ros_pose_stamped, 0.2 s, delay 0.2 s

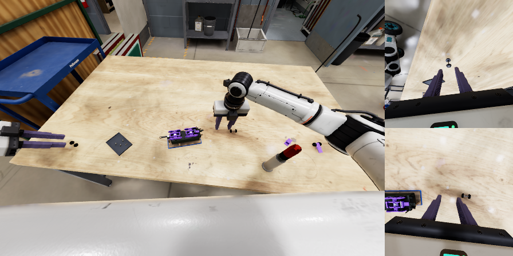R 490 -164 69, 8 -1 -100, -2 -100 1, 49. L 438 580 68, 33 -52 -79, 85 53 1, 38. Base. Head -2 56. Camera 141 -2 582, 56 -2 -83, -4 -100 0
right_pose: {position: {x: 0.4896, y: -0.1644, z: 0.0686}, orientation: {x: 0.999, y: -0.009, z: 0.041, w: 0.003}}
right_gripper: {position: 0.0488}
left_pose: {position: {x: 0.4379, y: 0.5798, z: 0.0685}, orientation: {x: 0.462, y: 0.826, z: -0.155, w: 0.285}}
left_gripper: {position: 0.0383}
base: {forward: 0.0000, left: 0.0000, turn_left: 0.000}
head: {pan: -0.037, tilt: 0.978}

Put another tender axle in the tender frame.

right_pose: {position: {x: 0.4922, y: -0.2288, z: 0.0530}, orientation: {x: 0.991, y: -0.006, z: 0.133, w: 0.002}}
left_pose: {position: {x: 0.4378, y: 0.5796, z: 0.0687}, orientation: {x: 0.462, y: 0.826, z: -0.155, w: 0.285}}
